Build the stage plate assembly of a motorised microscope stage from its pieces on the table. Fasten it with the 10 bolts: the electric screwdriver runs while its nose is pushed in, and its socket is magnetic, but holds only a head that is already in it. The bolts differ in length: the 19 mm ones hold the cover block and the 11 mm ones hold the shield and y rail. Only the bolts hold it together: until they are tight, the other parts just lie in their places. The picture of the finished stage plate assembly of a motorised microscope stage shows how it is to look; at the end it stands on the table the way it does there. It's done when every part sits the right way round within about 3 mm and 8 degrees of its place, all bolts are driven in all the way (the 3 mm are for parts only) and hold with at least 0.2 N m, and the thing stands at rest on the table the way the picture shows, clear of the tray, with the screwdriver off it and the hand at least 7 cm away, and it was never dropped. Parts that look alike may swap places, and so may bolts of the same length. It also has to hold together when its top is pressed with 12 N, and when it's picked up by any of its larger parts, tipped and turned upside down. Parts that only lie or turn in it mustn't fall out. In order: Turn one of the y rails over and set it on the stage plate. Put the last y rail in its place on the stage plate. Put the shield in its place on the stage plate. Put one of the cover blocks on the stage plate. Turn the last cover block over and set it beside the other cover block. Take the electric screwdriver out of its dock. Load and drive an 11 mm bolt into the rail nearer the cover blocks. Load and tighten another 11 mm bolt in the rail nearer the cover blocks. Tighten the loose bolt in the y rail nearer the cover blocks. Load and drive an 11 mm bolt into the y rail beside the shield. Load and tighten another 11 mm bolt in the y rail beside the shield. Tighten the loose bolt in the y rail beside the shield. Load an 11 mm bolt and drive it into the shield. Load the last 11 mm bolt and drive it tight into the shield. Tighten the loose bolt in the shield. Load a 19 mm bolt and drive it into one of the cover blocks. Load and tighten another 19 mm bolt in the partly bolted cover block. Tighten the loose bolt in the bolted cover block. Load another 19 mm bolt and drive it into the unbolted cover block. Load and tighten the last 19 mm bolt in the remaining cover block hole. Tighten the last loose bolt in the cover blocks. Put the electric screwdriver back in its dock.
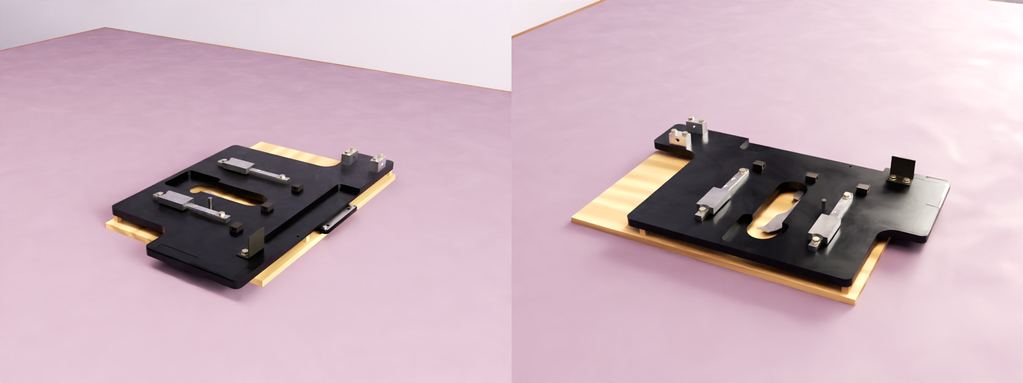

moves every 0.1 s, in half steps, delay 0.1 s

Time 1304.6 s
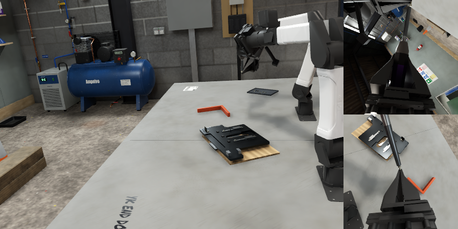C519 R567582609448568448418477552002 L565550588447511584438562453030

R498474486492496509500
R498474488492496509500 L501428498
R499476490 L502434499522500504500
R499476490492498509500 L504438499
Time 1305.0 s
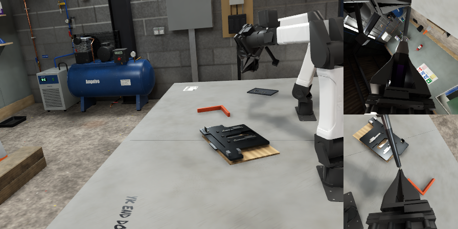C519 R566581608448566446418477552002 L565550587447511584438562453030

R498474488 L504442501520502504500
hold
L502444501
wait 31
R500468485491496511500 L507458504515502502500
R500460479486494515500 L512480507508506500500
R505428461474488525500 L527538513490512495500
R511386440457482538500 L543618516467520487500
R511398447460484535500 L537598512474516489500
R505444469479492519500 L514522506497508497500
R502470487489496512500 L504478499511502501500
R502482491494498508500 L501458498516500504500
